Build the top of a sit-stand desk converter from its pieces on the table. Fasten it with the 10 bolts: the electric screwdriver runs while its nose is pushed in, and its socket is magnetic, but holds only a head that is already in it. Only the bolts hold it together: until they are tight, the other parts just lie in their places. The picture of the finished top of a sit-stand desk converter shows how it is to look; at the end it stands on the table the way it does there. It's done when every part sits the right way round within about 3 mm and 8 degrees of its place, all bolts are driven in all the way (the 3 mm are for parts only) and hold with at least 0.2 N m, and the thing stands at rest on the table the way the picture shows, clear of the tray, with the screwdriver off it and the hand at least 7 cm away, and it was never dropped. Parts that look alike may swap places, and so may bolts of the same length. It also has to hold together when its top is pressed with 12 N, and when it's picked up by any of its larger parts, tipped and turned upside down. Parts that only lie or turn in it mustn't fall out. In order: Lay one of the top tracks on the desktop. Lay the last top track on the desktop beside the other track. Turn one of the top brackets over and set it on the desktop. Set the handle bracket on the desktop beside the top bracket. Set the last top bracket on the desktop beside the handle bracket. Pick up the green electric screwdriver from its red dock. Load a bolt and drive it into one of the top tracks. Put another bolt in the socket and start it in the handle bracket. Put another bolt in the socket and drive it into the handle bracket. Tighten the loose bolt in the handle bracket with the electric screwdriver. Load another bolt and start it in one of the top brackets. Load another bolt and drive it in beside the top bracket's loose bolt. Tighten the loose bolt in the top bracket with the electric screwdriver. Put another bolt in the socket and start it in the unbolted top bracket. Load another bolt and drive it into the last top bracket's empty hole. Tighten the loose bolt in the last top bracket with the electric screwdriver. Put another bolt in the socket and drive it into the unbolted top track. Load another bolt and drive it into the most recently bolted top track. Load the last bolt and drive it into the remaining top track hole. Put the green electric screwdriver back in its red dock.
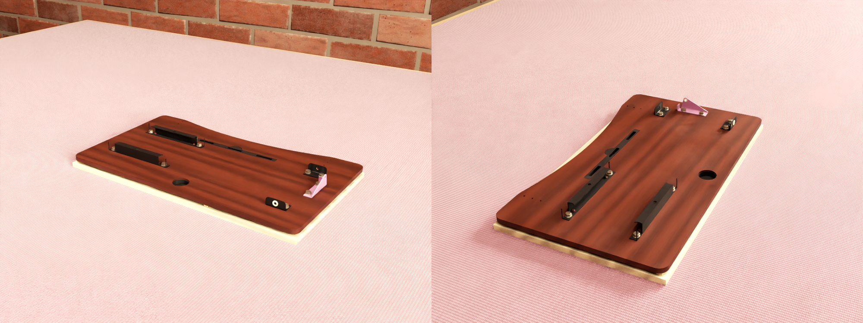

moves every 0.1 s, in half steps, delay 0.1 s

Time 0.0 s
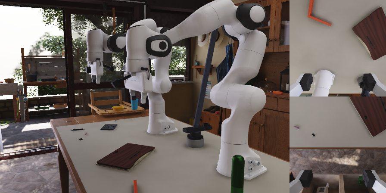C508 R430528603500600500543500410080e522456677 L492539500500600500456500590080e605457529

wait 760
R500500500500500500460
R492512513501500497460
R476528533501502494460
R459544551502504492500
R452552558503504491461
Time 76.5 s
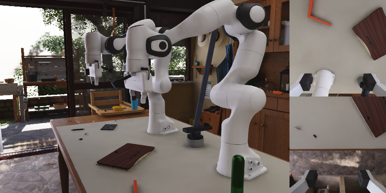C508 R426532608503600501543499410057e521456677 L492539500500600500456500590080e605457529

R451556564503504491500
R449556565502504489500
R449556565502504489500
R451558564505504489500
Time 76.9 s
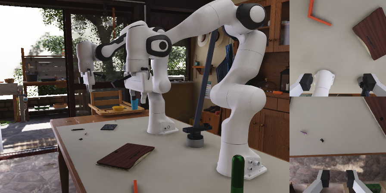C508 R414545623512599503540498408026e509457674 L492539500500600500456500590080e605457529

R451558564505504489500
R450558562503504491500
R449558565503504491500
R451556564503504491500
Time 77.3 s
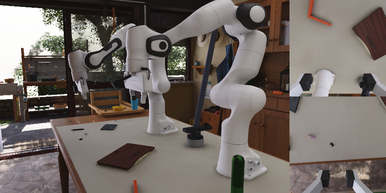C508 R403557637520598505537497407026e497460671 L492539500500600500456500590080e605457529

R452556565505504489500
R451556564505504489500
R449558565505504489500
R449556565504504492500
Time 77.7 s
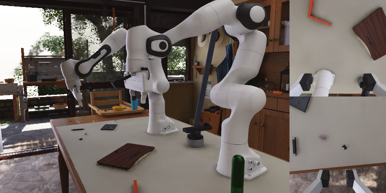C508 R392570650528596508534497406026e482466669 L492539500500600500456500590080e605457529

R448556563504504492500
R450556562503504491500
R451558564505504489500
R449556565505504489500
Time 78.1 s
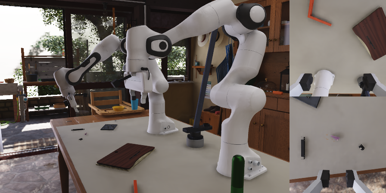C508 R381582664536593510531498405026e467475668 L492539500500600500456500590080e605457529

R453556562505502489500
R452556565506504491500
R450556566504504492500
R451556564503504491500
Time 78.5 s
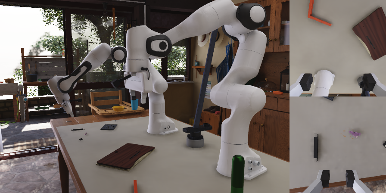C508 R371594678543590512529499404026e454490670 L492539500500600500456500590080e605457529

R453558562505502489500
R456558557506502491500
R475556545503502493500
R497546528501502497500
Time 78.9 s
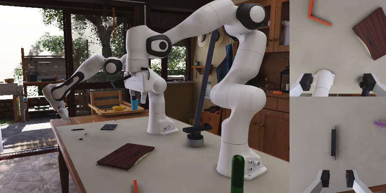C508 R362606690549586514527500404026e443508674 L492539500500600500457500590080e605457529

R507530510
R506512501
hold
hold
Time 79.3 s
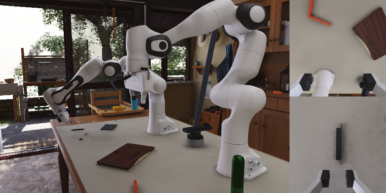C508 R363610691550586513527500404026e443509675 L492539500500600500456500590080e605457529

R500500500
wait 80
R508512502
R519528504
R525536505
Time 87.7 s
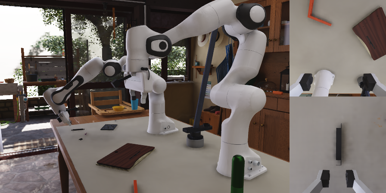C508 R364611692549586514527500404026e443508675 L492539500500600500456500590080e605457529

R524532503500502500500
R516522502
R510514501
R503506501
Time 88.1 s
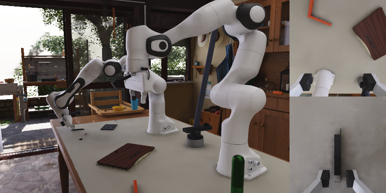C508 R369618692550586513526500403026e443508675 L492539500500600500456500590080e605457529

R501504502
R500504500
hold
R500502500
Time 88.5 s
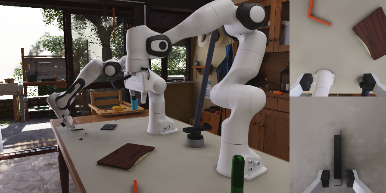C508 R369619692550586513526500403026e443508675 L492539500500600500456500590080e605457529

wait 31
R500500500500500500474
hold
hold
hold
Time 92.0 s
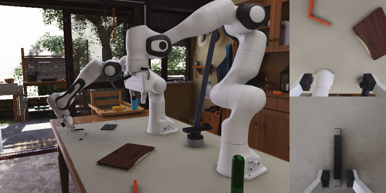C508 R369619692550586513526500403012e443508675 L492539500500600500456500590080e605457529

hold
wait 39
R500496500 L499500503500498500460
R502472496 L494500520501490504460
R509448489502504499500 L490498540502480506460
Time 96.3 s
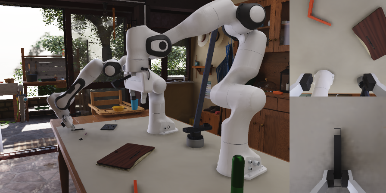C508 R369618692550586513526500403011e443508675 L492539501500600500455499589080e605457529

R526438466502514496500 L487496557504472509460
R548448442502526489500 L485498565505468511468
R561458426505530485500 L484498570505466511500
R566462423505532485500 L484498570507466510500
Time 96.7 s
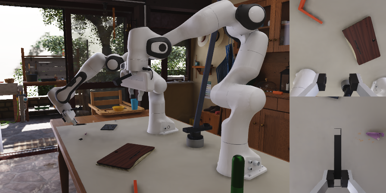C508 R378605682556583507510501400011e449497671 L489538515491600502434493575030e608458532

R567464420506532484500 L483496569507466510500
R565464421506532484500 L483498569508466512500
R567468420505530482500 L483498569508468512500
R566468423507530481500 L483498569509468511500
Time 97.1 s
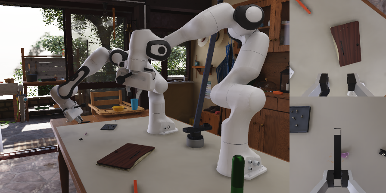C508 R391599667564577497489506401011e454490668 L485538528484599504420485558030e609459535

R565468421507530481500 L483498569509468511500
R564466419508530480500 L483498569511466509500
R564466419508530480500 L482496567512468511500
R566466418507528478500 L482498567512468511500
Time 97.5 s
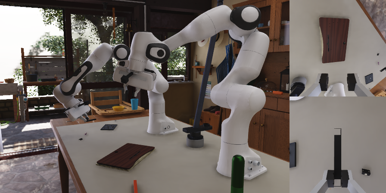C508 R405592650572568486468515406011e460483666 L481537543476597505409475534030e609460537

R564466419509528477500 L482506567511470509500
R564466419509526477500 L480516561513472508500
R564466419509526477500 L480530539509484506500
R565466421511526476500 L482538517
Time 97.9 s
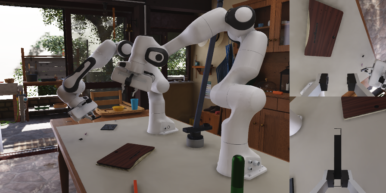C508 R421584631578557474451529418011e468476663 L476540557468594507406467510030e605460539

R565468421512524475500 L489528502501500502500
R565468421510524475500
R566466418510522475500 L500500500
R565466421511522473500
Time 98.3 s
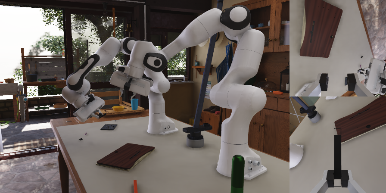C508 R435577614582545464445546430011e474472661 L475544558467594508406466510030e602459538

R565466421511520473500 L500500500
R564468422510520472500
R564468422512520471500
R563466420512520471500
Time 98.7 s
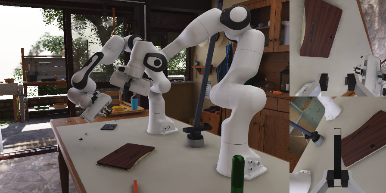C508 R447571599584534457446561442011e478470660 L475544558467594508406466510030e602459538

R564466419512518471500
R565466421512516471500
R565466421512516471500
R560466424510516472500
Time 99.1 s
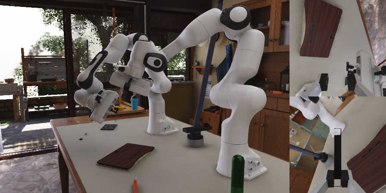C508 R462562580583519448456579457011e485467657 L475544558467594508406466510030e602459538

R549474439508512476500
R533482456505508482500
R518490476503504491500
hold
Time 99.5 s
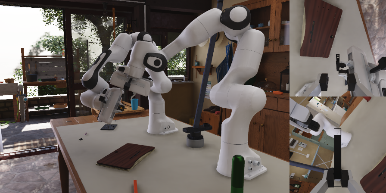C508 R470558571582511444464586464011e488466656 L475544558467594508406466510030e602459538

hold
hold
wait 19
L498504501
L495518503
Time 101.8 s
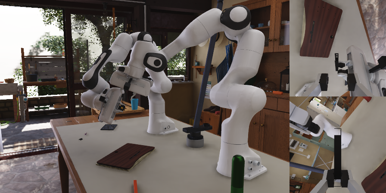C508 R470558571582511444464586464011e488466656 L475544558467594508406466510030e602459538

L492534506
L492540506503500501500
L491534504
L492526503
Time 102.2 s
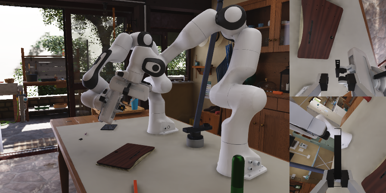C508 R470558571582511444464586464011e488466656 L473551559467594509406466509030e595458536

L494520502
L496512501
hold
hold
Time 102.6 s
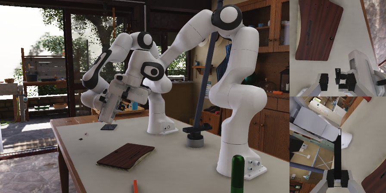C508 R470558571582511444464586464011e488466656 L472554559467594509407466509030e592458534

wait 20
L500500500500500500497
hold
hold
L500500500500500500497
hold
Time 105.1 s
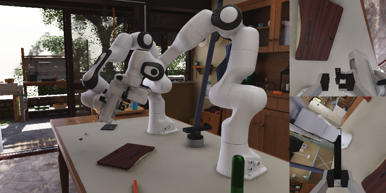C508 R470558571582511444464586464011e488466656 L472554559467594509407466509024e592458534

L500500500500500500497
hold
L500500500500500500497
hold
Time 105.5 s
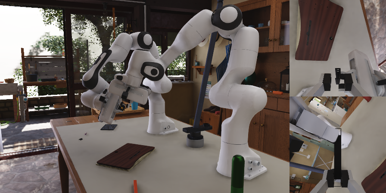C508 R470558571582511444464586464011e488466656 L472554559467594509407466509018e592458534

L500500500500500500497
hold
L500500500500500500497
hold
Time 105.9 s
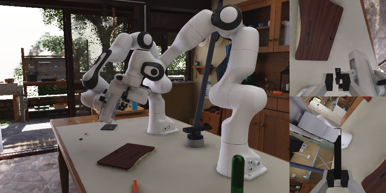C508 R470558571582511444464586464011e488466656 L472554559467594509407466509012e592458534

L500500500500500500497
hold
L500500500500500500497
hold
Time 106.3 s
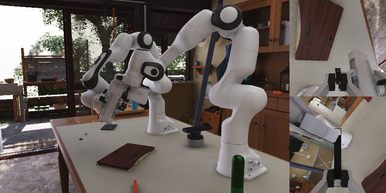C508 R470558571582511444464586464011e488466656 L472554559467594509407466510007e592458534

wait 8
R500500500500500500518
hold
hold
hold
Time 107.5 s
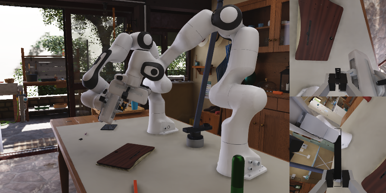C508 R470558571582511444464586464028e488466656 L472554559467594509407466510006e592458534

hold
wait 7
R495500503
R483498511
R467498519
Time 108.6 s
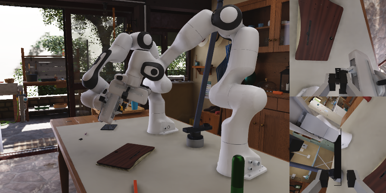C508 R469558571582511444464586464029e487466656 L472554559467594509407466510006e592458534

R454496528
R452494532
R461494528
R474498519
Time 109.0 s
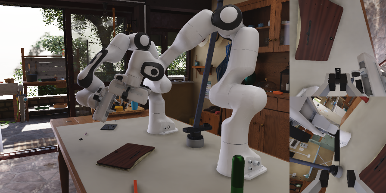C508 R459557577582511444464586464029e484467657 L472554559467594509407466509006e592458534

R487500509
hold
hold
hold
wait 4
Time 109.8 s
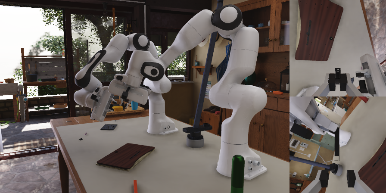C508 R458557579582511444464586464029e483468657 L472554559467594509407466510006e592458534

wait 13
R498500501 L500502500
R493506512500500512500 L501522509503504493500
R488512525501498523500 L500548519506510487500
R482516534502498532500 L499570527511514481500
R479520538504496536500 L498582533515518478500
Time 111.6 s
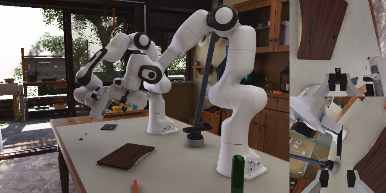C508 R456559582581520444455582464029e485466659 L472561562473596513405472513006e587458531

R478518536504494536500 L497586535515518478500
R479518538504492536500 L496588538516518477500
R478520539505492537500 L499588539516518477500
R478518539505492537500 L498590537516518477500e394566441
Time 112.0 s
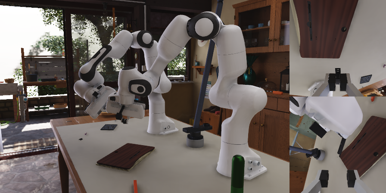C508 R451563590575542448436568463029e490463662 L472579570493596526404486524006e563463513

R479518538505490537500 L498588537517518479500
R479518538507488536500 L499588534517516479500
R480520539506488534500 L499584532515514483500
R480520539508488533500 L499580524513510487500
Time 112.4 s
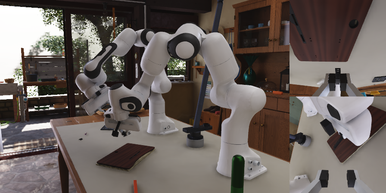C508 R446567600563564456422548459029e497460667 L471601578514592538407499537006e538483502

R480520539509486535500 L500564512507506493500
R479518538509484535500 L501546504
R479518538510484534500 L498524501
R478520539512486533500
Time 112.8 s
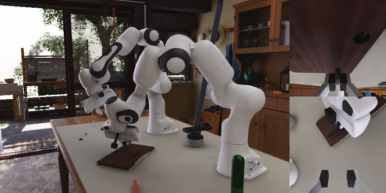C508 R441571608548581466417530453029e502458670 L472611580518590540408501539006e531491502

R478520539512484533500
R479520540511484531500
R479518540513484530500
R478518539514482532500
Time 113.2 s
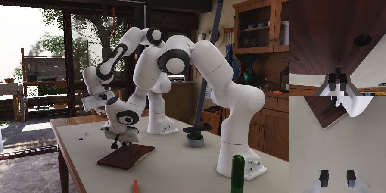C508 R437575616534591476418516446029e505458671 L471611580518590540408501539006e531491502

R477518537515482531500
R478520539515482531500
R476518540516482528500
R479516538516482528500
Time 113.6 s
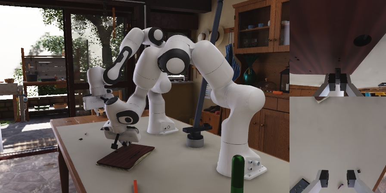C508 R432579625513599491425503434029e508457673 L471611580518590540408501539006e531491502

R483514533515486523500
R488512525512488518500
R493508514
R499504506502498503500
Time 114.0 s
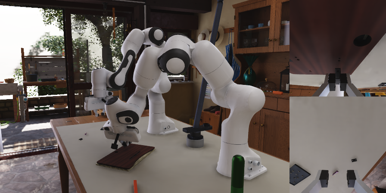C508 R429582630500600499431500428029e509457673 L471611580518590540408501539006e531491502

hold
hold
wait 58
L500502500
L497506499501504502500
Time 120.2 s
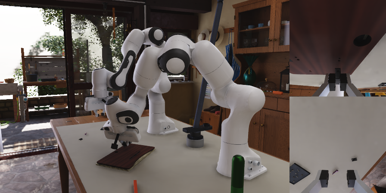C508 R429582630500600499431499428029e509457673 L471611580518590540408501539006e531491502

L497512499501508502500
L498516501
L499514503
L500508500
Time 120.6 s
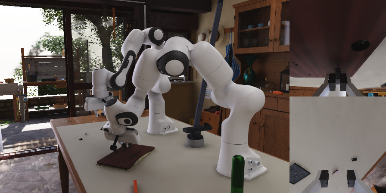C508 R429582630500600499431499428029e509457673 L471614580519590540409500542006e530493502

hold
hold
hold
Le502494511
hold
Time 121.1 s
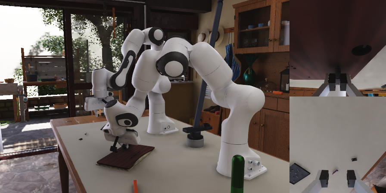C508 R429582630500600499431499428029e509457673 L471614580518590540409500542006e530493503

hold
hold
hold
hold
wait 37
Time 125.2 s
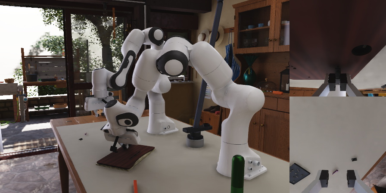C508 R429582630500600499431499428029e509457673 L471614580518590540409500542006e530493504

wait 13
L501502502
L501506502
L501508502
L500506500
hold
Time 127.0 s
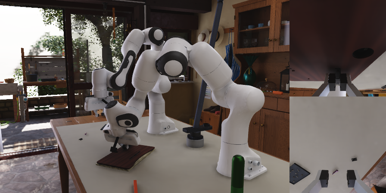C508 R429582630500600499431499428029e509457673 L471616580518590540409500542006e529494504

hold
hold
hold
Le503492515
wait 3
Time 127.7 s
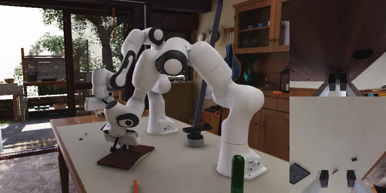C508 R429582630500600499431499428029e509457673 L471616580518590540409500542006e529493505

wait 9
L500502500500500500516
hold
hold
hold
hold
